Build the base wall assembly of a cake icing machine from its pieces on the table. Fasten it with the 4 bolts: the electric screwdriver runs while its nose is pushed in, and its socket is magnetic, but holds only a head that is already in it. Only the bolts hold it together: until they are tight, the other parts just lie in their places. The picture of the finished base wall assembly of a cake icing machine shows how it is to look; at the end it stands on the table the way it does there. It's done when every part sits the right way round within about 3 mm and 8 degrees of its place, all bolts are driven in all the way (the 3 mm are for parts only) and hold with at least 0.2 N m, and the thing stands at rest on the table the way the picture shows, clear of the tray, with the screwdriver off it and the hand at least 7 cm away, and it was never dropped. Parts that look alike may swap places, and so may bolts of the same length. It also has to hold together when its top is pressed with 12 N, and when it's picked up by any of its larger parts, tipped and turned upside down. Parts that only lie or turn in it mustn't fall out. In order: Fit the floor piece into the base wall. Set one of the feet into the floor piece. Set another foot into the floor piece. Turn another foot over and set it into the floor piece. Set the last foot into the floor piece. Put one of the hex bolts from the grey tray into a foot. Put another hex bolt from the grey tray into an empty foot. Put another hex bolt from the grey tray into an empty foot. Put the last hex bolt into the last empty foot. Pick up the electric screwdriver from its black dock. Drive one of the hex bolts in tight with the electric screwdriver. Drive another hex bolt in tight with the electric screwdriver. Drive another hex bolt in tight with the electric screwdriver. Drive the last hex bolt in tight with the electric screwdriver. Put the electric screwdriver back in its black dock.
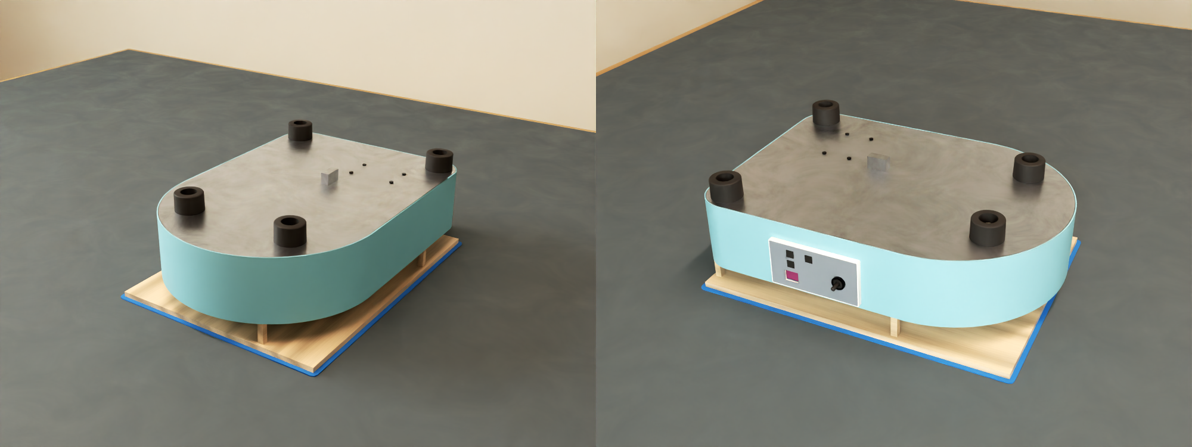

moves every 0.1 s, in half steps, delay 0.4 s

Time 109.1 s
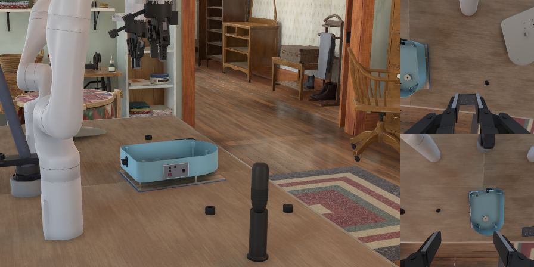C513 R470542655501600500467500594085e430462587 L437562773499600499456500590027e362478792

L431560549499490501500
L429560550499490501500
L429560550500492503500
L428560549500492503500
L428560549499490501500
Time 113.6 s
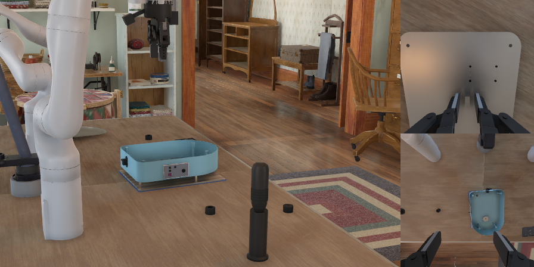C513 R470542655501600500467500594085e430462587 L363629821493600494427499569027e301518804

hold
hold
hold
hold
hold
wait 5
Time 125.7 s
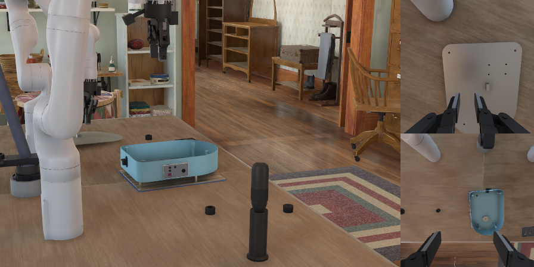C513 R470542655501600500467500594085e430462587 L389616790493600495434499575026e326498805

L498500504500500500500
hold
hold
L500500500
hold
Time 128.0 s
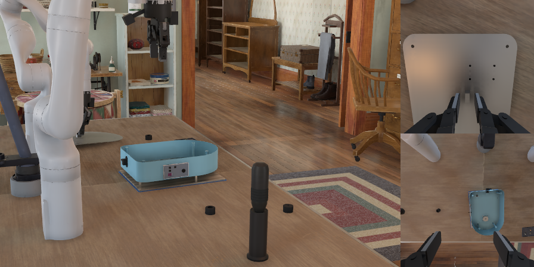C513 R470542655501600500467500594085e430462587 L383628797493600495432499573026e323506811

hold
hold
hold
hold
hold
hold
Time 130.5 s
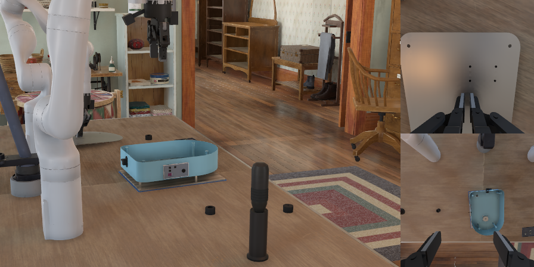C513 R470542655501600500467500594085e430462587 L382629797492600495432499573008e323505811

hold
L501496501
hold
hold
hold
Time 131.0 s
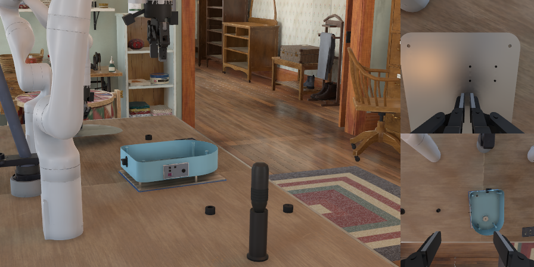C513 R470542655501600500467500594085e430462587 L382622797492600495432499573008e322501806

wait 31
R501500499500500500460
R505510493500506500460 L505490493
R511526485500512500460 L511480485500502500500
R520544474500520500474 L521470473501504499500
R527558467500530500500 L532462461501504499500
R530568462500534500500 L541458450499504499500
R533572459500536500500 L547458444499506499500
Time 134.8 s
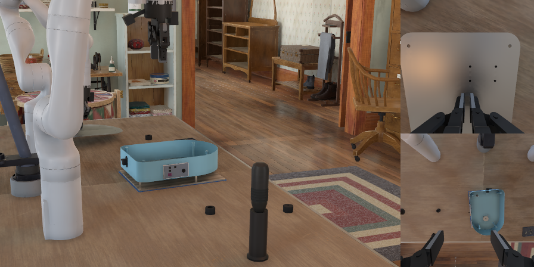C513 R471544654501600500470500595056e430462586 L383621796492600495432499573008e323500806

R535572458501538499500 L549462437499506499500
R533574456501538499500 L552466435500506500500
R532574458501536499500 L555470432499506499500
R533574459500536500500 L558470429500508497500
R533574459500536500500 L558474429500508497500
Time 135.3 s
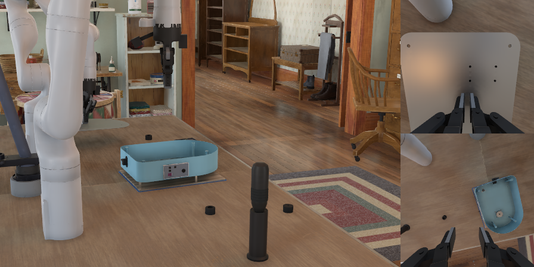C513 R479561645501600499499501600042e431462586 L393612784493600496435499576008e335490802

R533574459501536499500 L556476431499508499500
R533574459500536497500 L556478431499506499500
R532572458500538497500 L559476431500506497500
R532572458501538499500 L559478431500506497500
R535574458501536499500 L559478431499508499500
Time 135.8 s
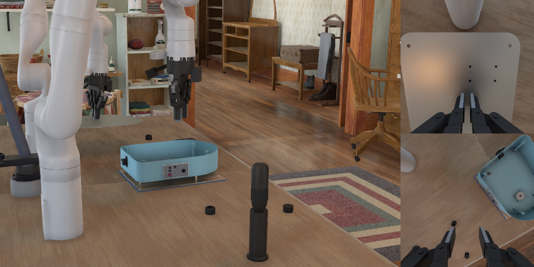C513 R488582633500600499533501594042e438464588 L407605765494600497440499580008e356482797

R533574459500536500500 L556478431499508499500
R533572459500536500500 L556476431500506497500
R535570461500536497500 L558478429500506497500
R530570462499534499500 L558478429499508499500
R527558470499528499500 L556478431499508499500
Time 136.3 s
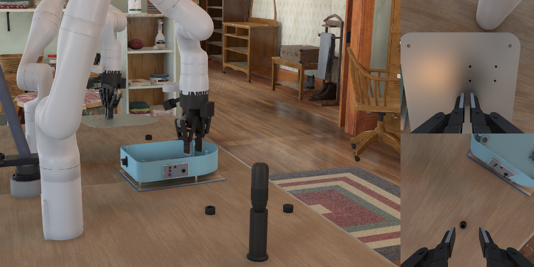C513 R497602622500600499563501577042e451468592 L422600746494600497445499583008e378478790

R521544476501522499500 L557478432499506496500
R512524486501512499500 L559480431499506496500
L558480429500508497500
L555482429500508497500
R500500500 L555484429500506497500
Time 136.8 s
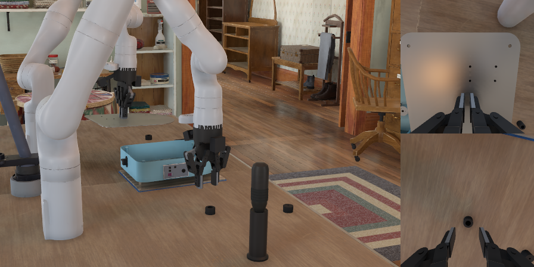C513 R505620612500600499584501555042e466475595 L437595727495600498450499586008e398478780

L556490431500506497500
L558496429499506499500
R501500501500502500500 L554506435499506499500
L550512442500506497500
R500500500500500500500 L539520454500506497500
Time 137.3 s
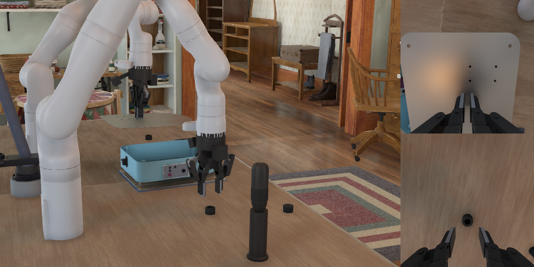C513 R506622611500600499585500552042e467475595 L453592708496600499455499589008e417483769

L529528463
L518534478499502499500e537530488
L512534486497502500500
L507530496
L504526499499500501500
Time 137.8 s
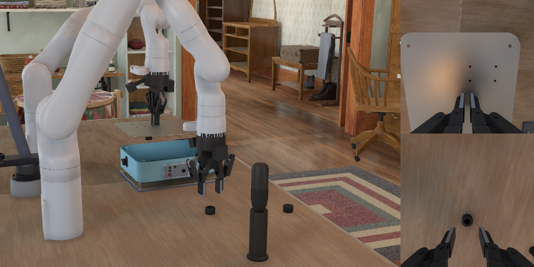C513 R506622611500600499586500551042e467475595 L465596693497600499460499592008e432491757

L500516500
L500504500
hold
hold
hold
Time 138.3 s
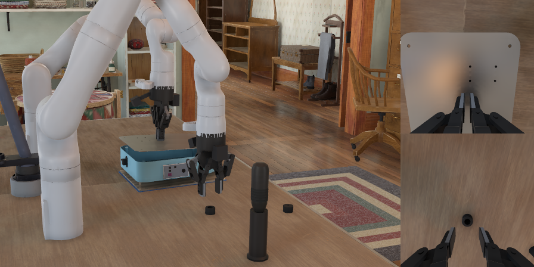C513 R506622611500600499586500552042e467475595 L468606690496600498460500592008e439497757

hold
hold
L500494500
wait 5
L500496500
L500504500
L500512500
L500514500
L501508499500500500500
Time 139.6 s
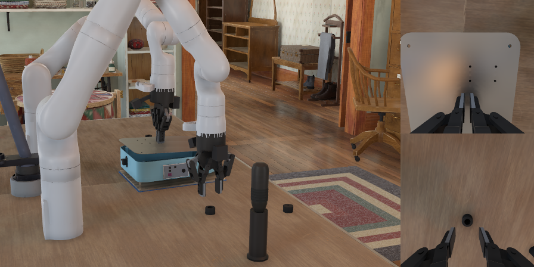C513 R506622611500600499586500552042e467475595 L468607690496600498460500592008e438497757

L503502500
L504498502
L504496502
L507496502
hold
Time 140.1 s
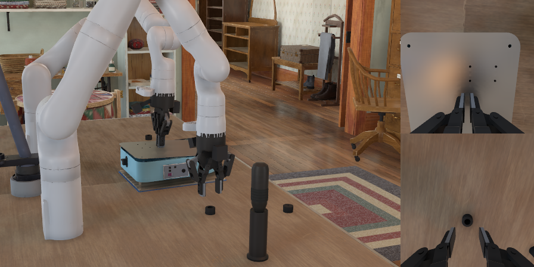C513 R506622611500600499586500552042e467475595 L468610690496600498460500592008e440498757

L504494502
L503498500501500499500
L503500500502500496500
L501500499502498496500
L501500499502496496500
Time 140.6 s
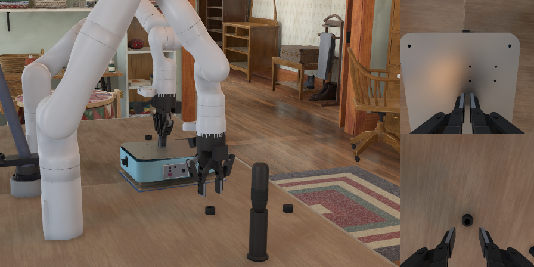C513 R506622611500600499586500552042e467475595 L469610691496600498460500592008e440499757

L502500496502496496500
L500498497500496497500
L500500497500496497500
hold
L500500500501502499500
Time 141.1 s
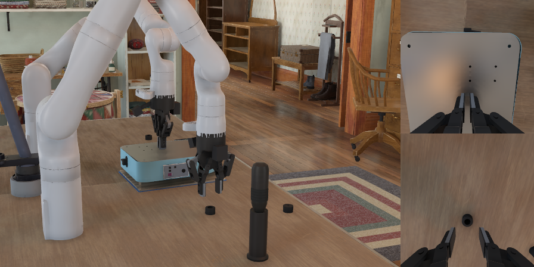C513 R506622611500600499586500552042e467475595 L469612690499600500459500591008e440497755

L500500503501506499500
L500500506500510500500
L498500507500512500500
hold
hold
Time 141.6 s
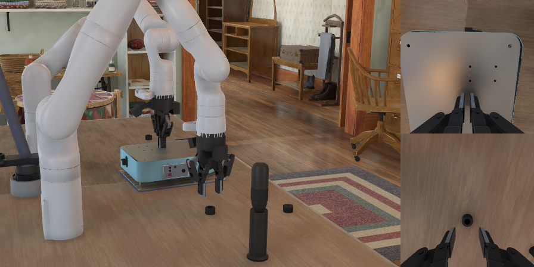C513 R506622611500600499586500552042e467475595 L469612690500600500459500591008e439497754

L500498500500500500500
L500500500500496500500
L499500499
L499502499
hold
hold
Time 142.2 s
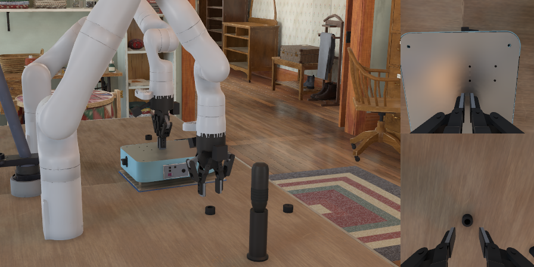C513 R506622611500600499586500552042e467475595 L469612691500600500461500592008e439497755

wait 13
L499506499500498500522
hold
hold
L500502500501500499500
hold
L500500500
hold
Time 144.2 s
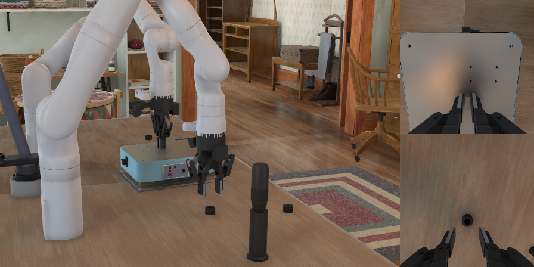C513 R506622611500600499586500552042e467475595 L469613690500600500460500592031e440497755

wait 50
R500502500
R500510500
R500520500
R500530500
R501534501e525518518
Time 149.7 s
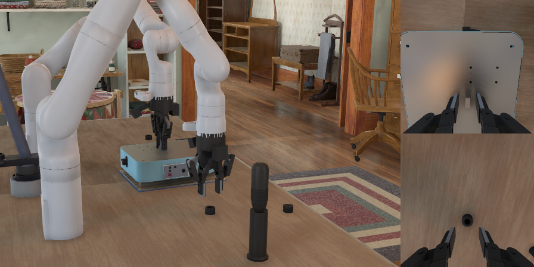C513 R506622611500600499586500552042e467475595 L469613690500600501460499592030e440497754

R499532501
R500526500
R500524500
R500520500
R500512500
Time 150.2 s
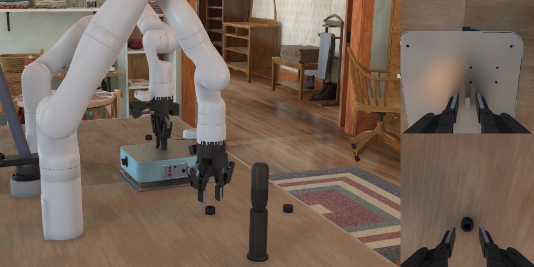C513 R506629611500600499586500551042e473479598 L469613690500600501460499592030e440497754

hold
hold
R500498500500500500482
hold
hold
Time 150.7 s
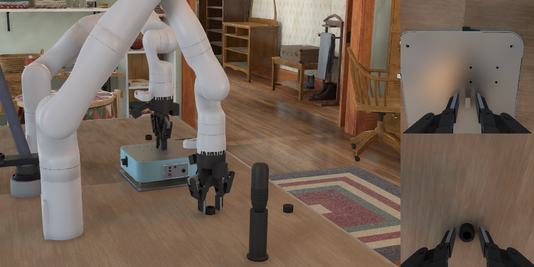C513 R506634611500600499586500552042e476482599 L469613690500600501460499592030e440497754

hold
hold
hold
hold
hold
hold
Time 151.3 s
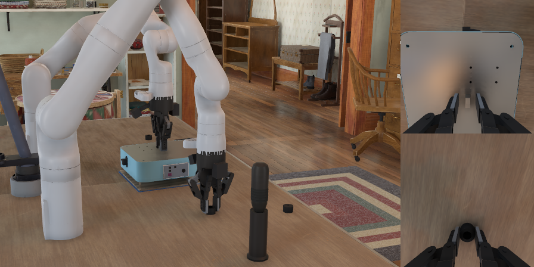C513 R506633611500600499586500552026e476482599 L469613690500600501460499592030e440497754

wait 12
R500496500 L500494500
R499482501 L500482500
R493462507 L500466506500498500513
R482444519 L498456518500492500500
R469438531 L494450535500486500500
R455436546 L488450559500476500500
R442442558 L486458577500468500500
R437450565 L484476590499464501500
R436456566 L482494597500462503500
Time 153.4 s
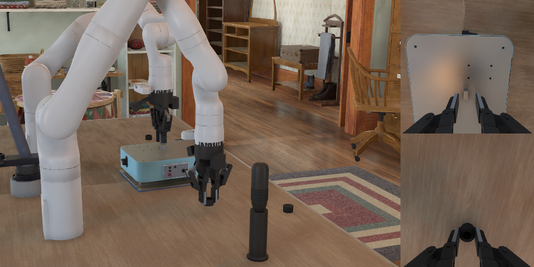C513 R503624614500600499586500552026e465475598 L468605693501600501457500590030e433492757

R436460566 L485506600501458501500
R434462565 L484512595500458500500
R431464567 L481518598500460500500
R433466572 L484520598500462500500e454494541
R433472572 L484522595500460500500
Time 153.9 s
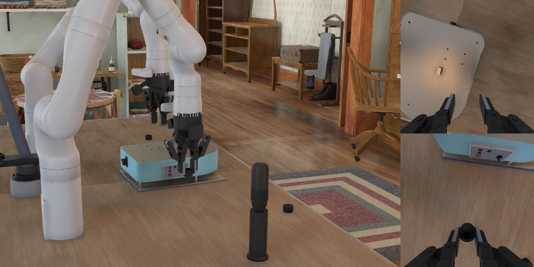C513 R487610630500600499586500551026e447468600 L464598716500600501431499572043e416483770

R434480567 L484522595500460500500
R437494562 L481522595500460500500
R446506554 L484520595500460500500
R460514539e491508532 L484520595500462500500
R478516523 L482522597500462500500
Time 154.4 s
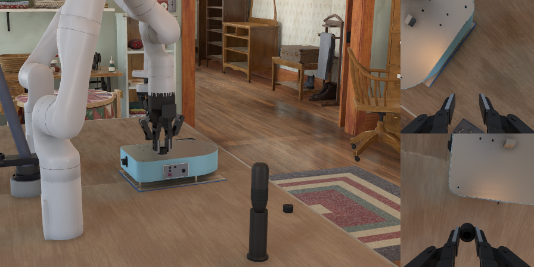C513 R469601649500600499586500551026e437466602 L460603742500600501409500541043e404481779

R490510509 L482524597500460500500
L484524595503460500500
L484526595503462500500
R501500499 L482526591500462500500
L483524588500462500500
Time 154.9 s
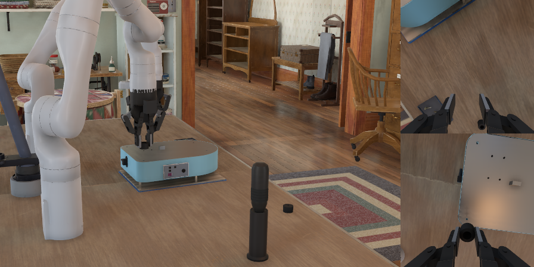C513 R458603659500600499586500551026e435467609 L456609768499600500400499505043e395481787

L486524583501466499500
L487528579501468499500e490522533
L488526567500472500500
L490520549500480500500
L494514532501488499500
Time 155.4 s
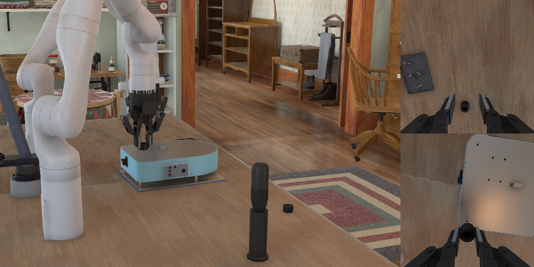C513 R458603659500600499586500552026e435467609 L451616793499600500405499469043e392485795

L498508515503494500500
hold
L503498497500500500500
hold
hold
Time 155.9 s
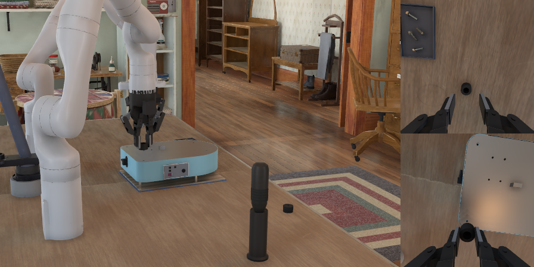C513 R458603659500600499586500551026e435467609 L449621807499600500413500451043e390489801

L499500499
hold
hold
hold
hold
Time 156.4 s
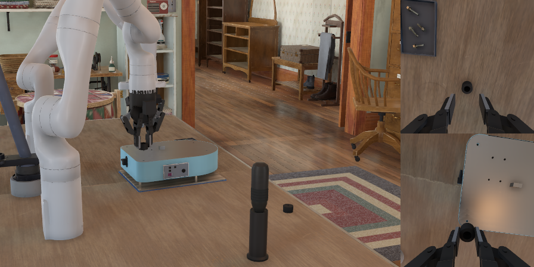C513 R458603659500600499586500552026e435467609 L449621807499600500413499451043e391489800

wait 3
R500506500
R500518500
R499528499
R500528500
R500524500
R500518500
R500514500
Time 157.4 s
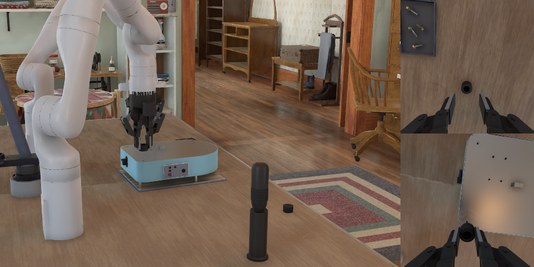C513 R458606659500600499586501551026e437468611 L449621807499600500413499451043e390489800

R500508500
R500506500
R500506500
hold
R500502500
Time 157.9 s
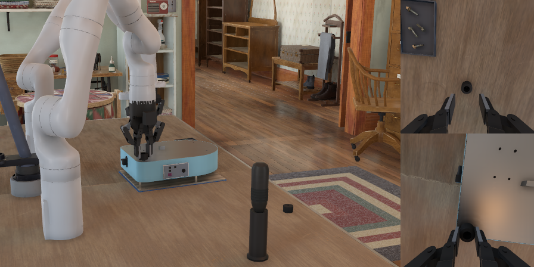C513 R458611660500600499586500552026e439470614 L449621807499600500413499451043e390489800

hold
hold
hold
hold
R500502500500500500516
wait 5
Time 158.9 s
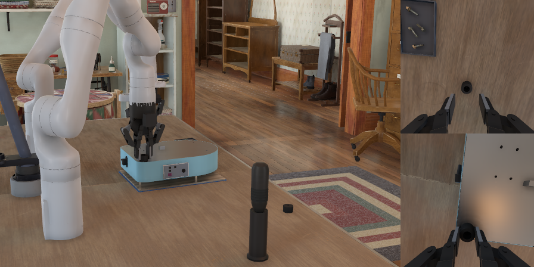C513 R458612659500600499586500552030e439470615 L449621807499600500413499451043e390489800

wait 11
R500500500500500500480
hold
hold
R497502497499500501500
hold
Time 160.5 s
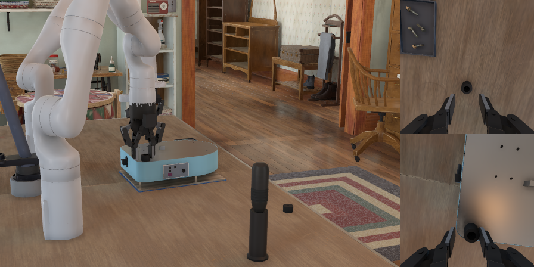C513 R458612659500600499586500552042e439470615 L449621807499600500413499451043e390489800

hold
R500502500500500500495
hold
hold
hold
hold
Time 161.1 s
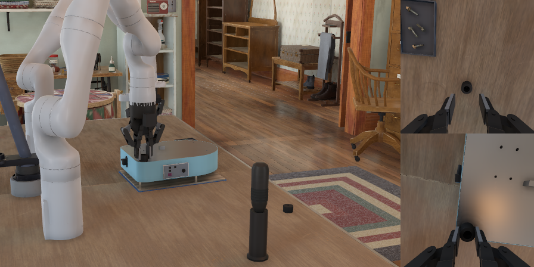C513 R458612659500600499586501551026e439470615 L449621807499600500413499451043e390489800

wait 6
R500500500
R500496500
R501494499
hold
R500500497
R499504499
R500506500
hold
R500502500
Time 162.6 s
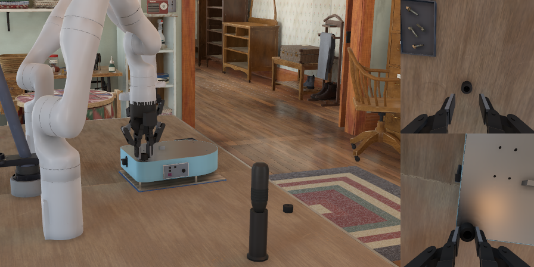C513 R458611659500600499586501551026e439470614 L449621807499600500413499451043e390489800

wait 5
R500502500500500500516
hold
hold
hold
hold
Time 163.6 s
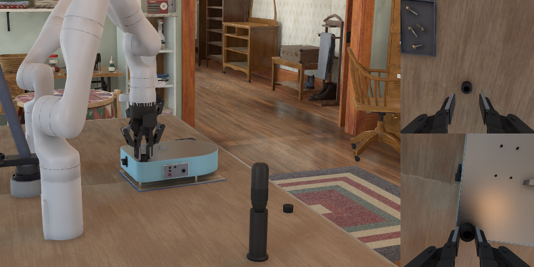C513 R458612659500600499586501551026e439470615 L449621807499600500413499451043e390489800

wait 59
L500504500
L501520501
L500534500
L499540499
L500538500
L500532500
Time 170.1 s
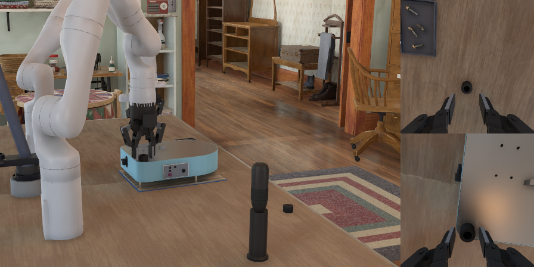C513 R458612659500600499586501551042e439470615 L449622807499600500413500451043e391490801

L500526500
hold
hold
hold
L500500500500500500480
